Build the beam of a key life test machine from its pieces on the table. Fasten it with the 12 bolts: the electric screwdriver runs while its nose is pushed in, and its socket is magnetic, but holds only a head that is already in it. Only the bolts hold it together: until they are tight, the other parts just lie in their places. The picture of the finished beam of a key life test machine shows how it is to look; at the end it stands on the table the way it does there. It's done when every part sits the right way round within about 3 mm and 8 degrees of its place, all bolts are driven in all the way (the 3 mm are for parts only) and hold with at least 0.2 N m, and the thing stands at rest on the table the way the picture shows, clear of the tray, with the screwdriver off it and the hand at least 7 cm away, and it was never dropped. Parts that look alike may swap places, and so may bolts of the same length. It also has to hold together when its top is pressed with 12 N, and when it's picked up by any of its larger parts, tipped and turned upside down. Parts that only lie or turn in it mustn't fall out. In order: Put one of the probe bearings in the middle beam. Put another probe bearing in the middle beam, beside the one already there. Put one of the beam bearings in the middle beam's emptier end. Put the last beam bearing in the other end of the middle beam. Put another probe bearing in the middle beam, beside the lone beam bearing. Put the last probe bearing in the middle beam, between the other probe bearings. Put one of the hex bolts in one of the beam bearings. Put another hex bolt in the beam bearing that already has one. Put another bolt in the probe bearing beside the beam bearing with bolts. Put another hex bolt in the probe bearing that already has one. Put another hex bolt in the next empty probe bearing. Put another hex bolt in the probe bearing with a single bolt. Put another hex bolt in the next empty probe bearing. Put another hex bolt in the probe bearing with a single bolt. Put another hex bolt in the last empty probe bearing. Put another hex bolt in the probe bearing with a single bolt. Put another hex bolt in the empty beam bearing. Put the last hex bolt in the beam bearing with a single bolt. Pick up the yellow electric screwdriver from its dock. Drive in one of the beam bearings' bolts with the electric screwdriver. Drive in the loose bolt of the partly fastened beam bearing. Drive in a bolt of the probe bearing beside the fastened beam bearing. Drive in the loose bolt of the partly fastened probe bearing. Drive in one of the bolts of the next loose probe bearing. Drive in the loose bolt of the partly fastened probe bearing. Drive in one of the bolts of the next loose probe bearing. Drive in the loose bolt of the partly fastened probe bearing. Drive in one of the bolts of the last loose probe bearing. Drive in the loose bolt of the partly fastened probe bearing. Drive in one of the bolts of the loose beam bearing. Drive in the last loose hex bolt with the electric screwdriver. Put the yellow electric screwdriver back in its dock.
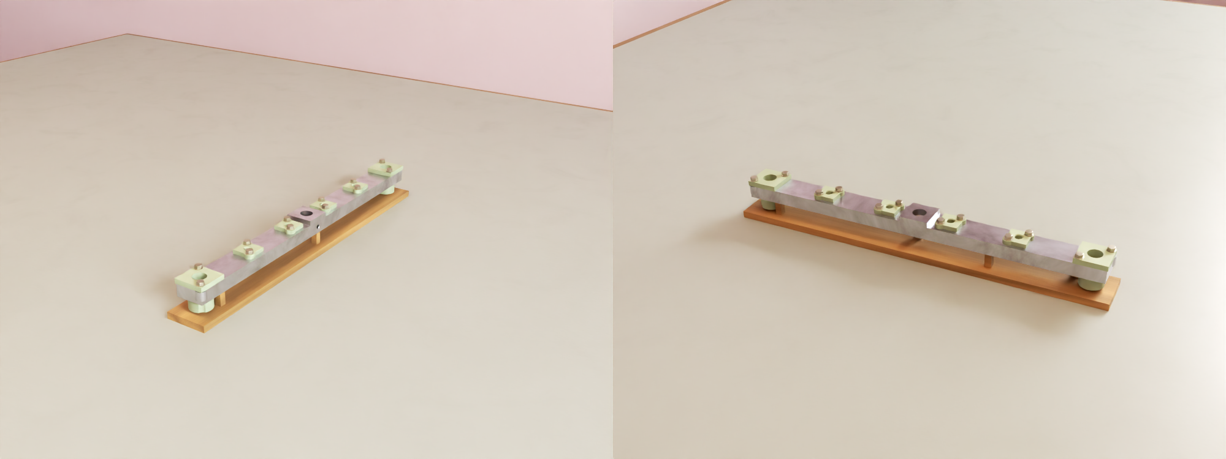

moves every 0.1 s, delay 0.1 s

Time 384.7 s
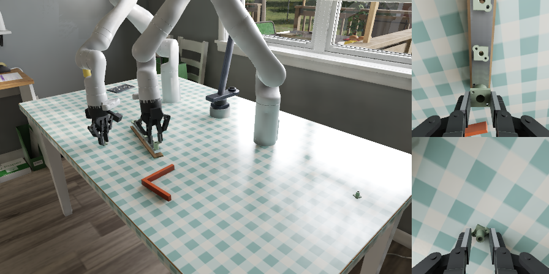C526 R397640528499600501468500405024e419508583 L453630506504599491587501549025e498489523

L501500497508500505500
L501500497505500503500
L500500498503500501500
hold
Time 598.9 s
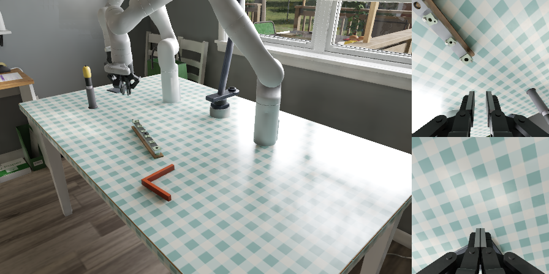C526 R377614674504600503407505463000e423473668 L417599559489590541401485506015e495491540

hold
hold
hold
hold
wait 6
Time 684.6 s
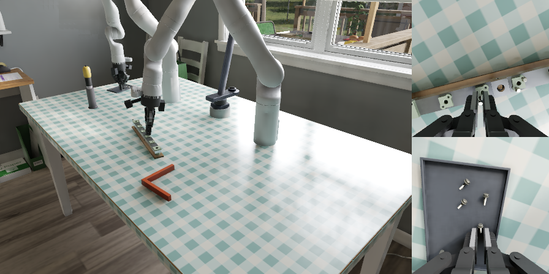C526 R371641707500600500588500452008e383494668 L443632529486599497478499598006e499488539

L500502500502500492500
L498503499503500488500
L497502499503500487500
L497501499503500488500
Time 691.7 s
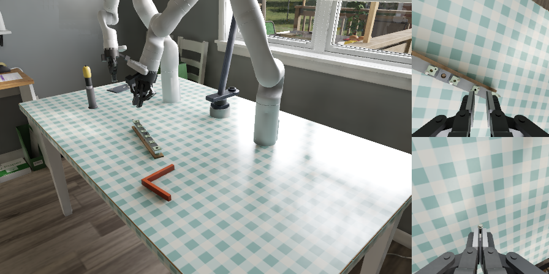C526 R376614655506593464545466417002e406480644 L429607548460592503419463546015e519479552

R504493451491512493500 L484489521509481512500
R504492450491512493500 L483490521510482513500
R504491450491512493500 L484491522511483513500
R505492450492512492500 L484492521512483513500
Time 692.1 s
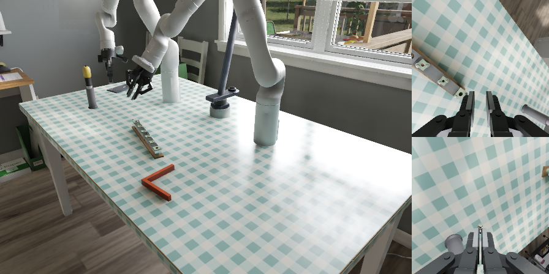C526 R377611634507588452526452416002e409479639 L422602557443582502419444517015e522479558

R505493451492512491500 L483492522513484512500
R504494451492512491500 L482494521514484512500
R502494452491511491500 L480493519514484513500
R502493453492511491500 L480496519514486513500
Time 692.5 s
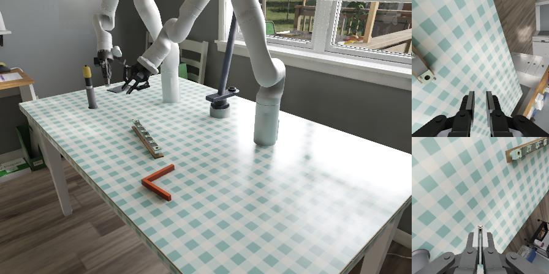C526 R379608613509581441504441419002e410480634 L414599566429571501430430485015e518480557

R502494454492510491500 L479498518515487513500
R503494456492510491500 L479499516516488512500
R503493459493509491500e498505485 L479500514516489512500
R503493463494508492500 L478501512515490512500
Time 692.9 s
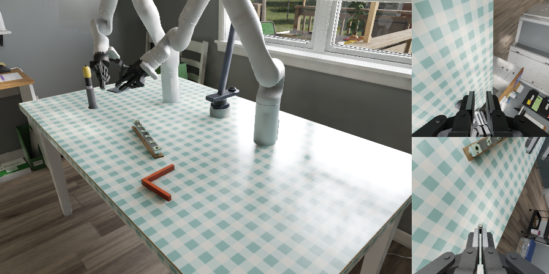C526 R380605594511572432484434427002e410482628 L405598573418557500449426457015e506486556

R502494467494507493500 L477505510514492511500
R502495475495505494500 L478505507511494509500
R502497484497503496500 L481505503508495507500
R501499492 L487503502505497504500
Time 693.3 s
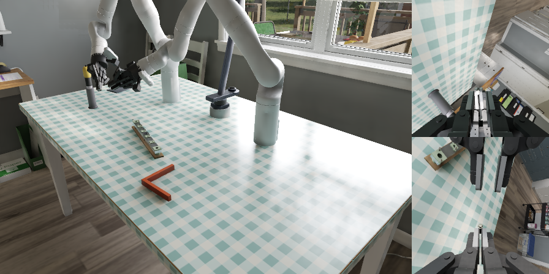C526 R382603581512566426471431434002e410483625 L396599577411545499465430438015e495494557

R500500497499501500500 L491503500502499502500
L495502499501500501500
hold
hold
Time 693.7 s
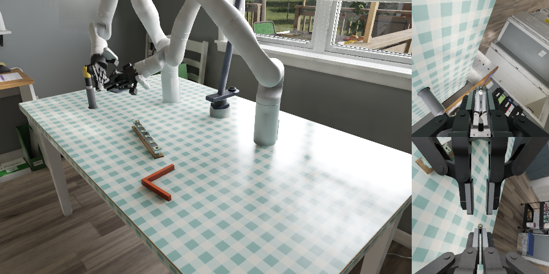C526 R382602580511565425470431435002e410483625 L393600577409542499468431435015e493496557

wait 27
L499500500
L497501499
L495503499
L492504499
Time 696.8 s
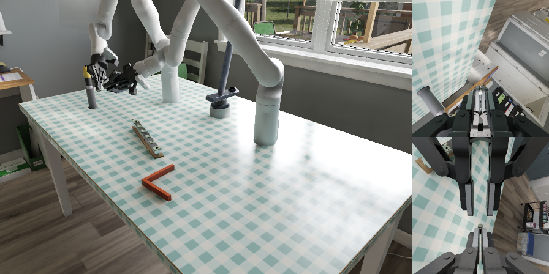C526 R382602580511565425470431435002e410483625 L392600577409542500468431435015e492496557

L491504500499499500500
L491504500
L494503502
L496502500
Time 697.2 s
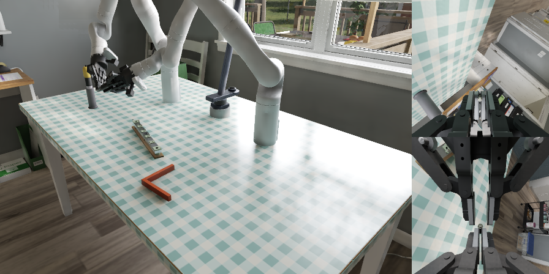C526 R382602580511565425470431435002e410483625 L388602577409542498469431435015e490499558

L498502500
L499501499
L499501499
hold
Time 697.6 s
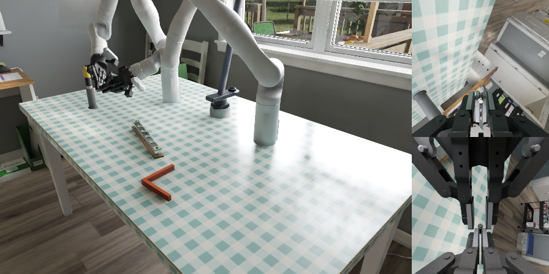C526 R382603580511565425470431435002e410483625 L388603577409542498469431435015e490499557

L499500499500500500485
hold
hold
hold
hold
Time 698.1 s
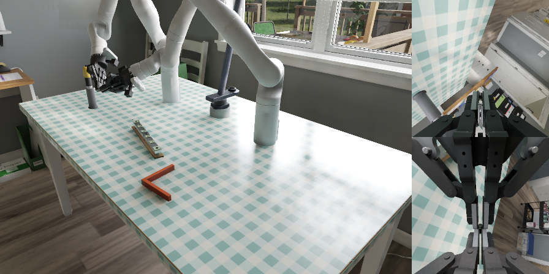C526 R382603580511566425470431435002e410483625 L388603577409542499469431435005e490499557

hold
hold
hold
hold
hold
hold
hold
L499501500
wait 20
R501499500500500499514
R501499500500500499503
hold
R500500501 L501498499500500500500
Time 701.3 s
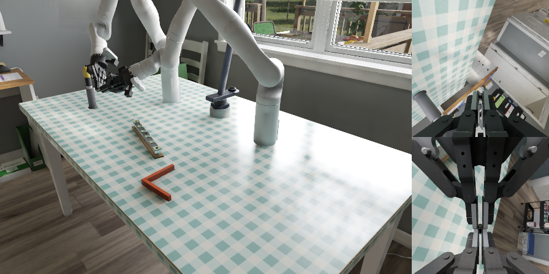C526 R382602580511566425469431435008e410483625 L388603577409542499469431435005e489499557

R498500503500499500500 L505497500499500499500
R494500510501499502500 L510496499496502498500
R492500518502498503500 L515495499493504497500
R492500527504496505500 L520494494489506495500
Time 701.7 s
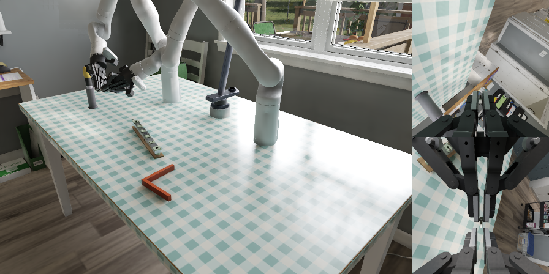C526 R380602583511566426471431434008e409483626 L391602577410544499466429439005e493496557

R491501535505494506500 L525493492485508492500
R494501542506493508500 L528495489482510490500
R497502548507492509500 L528497487481511489500e534479505
R501503551508491509500 L527500483480512489500e533482509
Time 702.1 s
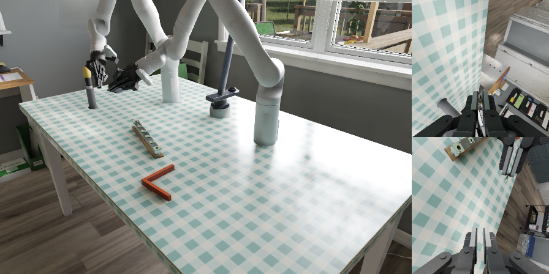C526 R378602598510572432484433427008e410481632 L401600573416554499451422461005e505487557

R501504553508490509500 L526500482480514489500
R502504553508490509500 L524502480480515489500
R503503552508490508500 L523504479481515489500
R504502552508490507500 L522506479482515488500
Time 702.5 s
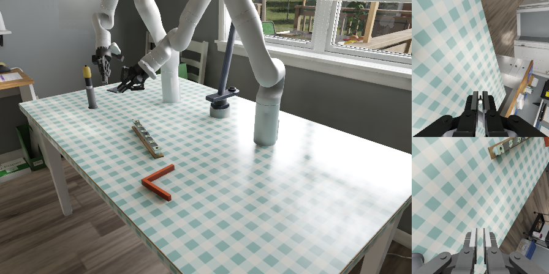C526 R378604621508581441503441419008e411478639 L412600565425566498434425497005e516481558

R505503552509490507500 L521506478482516488500
R505504552509489508500 L521507477483517489500
R504504552509489507500 L522508477484518489500
R503505553509489506500 L521510476485518489500
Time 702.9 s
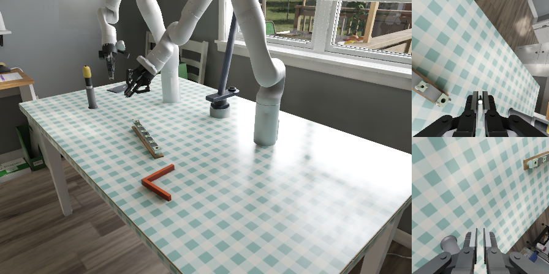C526 R380605642506587452522452415008e413477645 L422603556436577496427440532005e521479557

R504505554509489506500 L520510476485519488500
R505506554508488506500 L520512476486519488500
R505507553508488506500 L518511477487520489500
R504509552509489505500 L517515477488521488500
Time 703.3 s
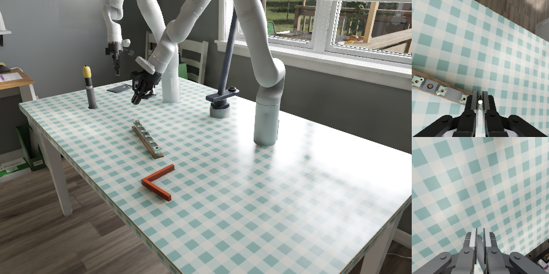C526 R382607665505593463540464416008e410477651 L431608546448585496432462563005e521477551

R504509550509489505500 L516517479489521488500
R503510550509488504500 L515519481489521489500
R501511549509488504500 L515521482490522489500
R499513549509488504500 L512524484492521489500
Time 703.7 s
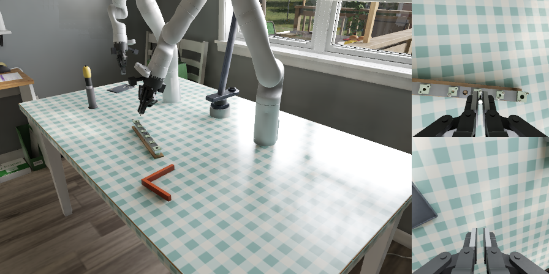C526 R383611686503597475556478420008e405479657 L438615537461592495452485586005e515479544

R498515547509488504500 L509525488493518490500
R496520545509488503500 L506523493495515492500
R493524541509488503500 L505519495496511494500
R491527532509489503500 L502514497498507497500
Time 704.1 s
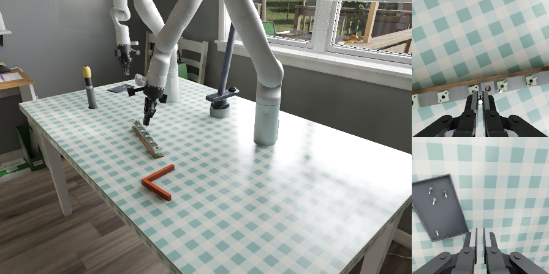C526 R382619706502599488571490430008e397484665 L441625532473596494474499597005e506483540

R489529523508491502500 L501509499499503499500
R490528513507493502500
R491524506505494502500
R494516501503496501500 L500500501
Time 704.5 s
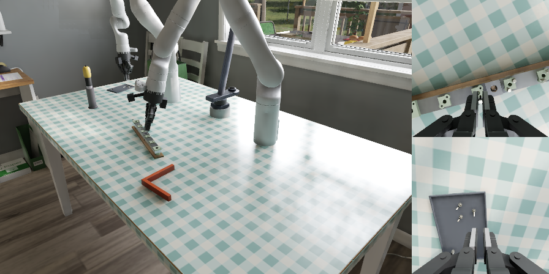C526 R378630715500600498579498439008e389490670 L442628531474596494478501598005e504484540

R497510499
R499504499501500501500
hold
hold
